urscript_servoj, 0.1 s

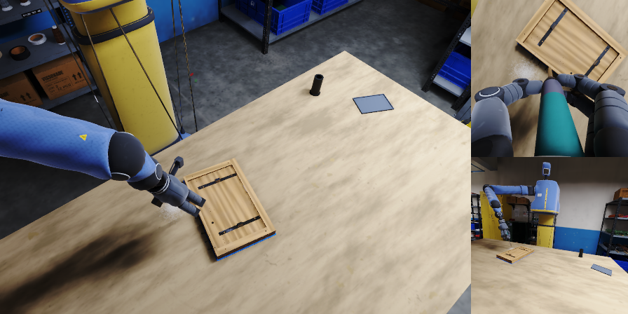R joints 77 45 -110 100 -52 1 120, 672 -192 140, -9 31 -95, 93 37 3, 19, tips 0 -21 157, 15 20 159, -15 21 158. Torso joints 947. Base. Camera 1115 -348 954, -47 37 -80, 61 79 1
servoj([1.3426, 0.7784, -1.9184, 1.7376, -0.8995, 0.0211, 2.0922])
rq_move(223)
set_thumb([0.000, -0.021, 0.157])
set_index([0.015, 0.020, 0.159])
set_middle([-0.015, 0.021, 0.158])
set_torso([0.947])
set_base([0.000, 0.000, 0.0000])

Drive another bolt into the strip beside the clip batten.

servoj([1.2531, 0.9261, -1.8783, 1.7809, -0.7491, 0.1204, 2.1321])
rq_move(248)
set_thumb([0.000, -0.007, 0.150])
set_index([0.015, 0.008, 0.153])
set_middle([-0.015, 0.009, 0.153])
set_torso([0.945])
set_base([0.000, 0.000, -0.0002])
